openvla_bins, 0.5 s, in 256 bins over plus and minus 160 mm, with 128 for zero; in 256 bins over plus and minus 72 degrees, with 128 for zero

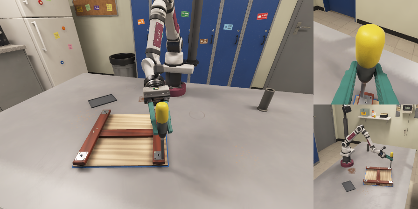R 16 70 408, 15 86 -48, -99 10 -12, 29. Camera 434, -2 -85 -52

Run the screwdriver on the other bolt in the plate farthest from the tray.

129 131 129 128 128 128 0
